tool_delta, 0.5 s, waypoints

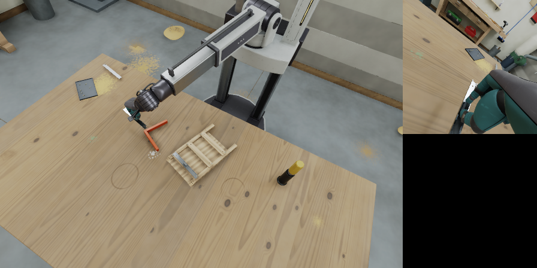R -257 847 627, -3 100 2, -75 -3 66, 0, tips 15 34 122, 16 62 122, 7 32 70, -8 28 64, -17 31 57. Base. Camera 943, 6 84 54, 100 -7 0

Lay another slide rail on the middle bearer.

R446310493502499508500t501512496i501488497m500500500r500500499l501499501 B500500500
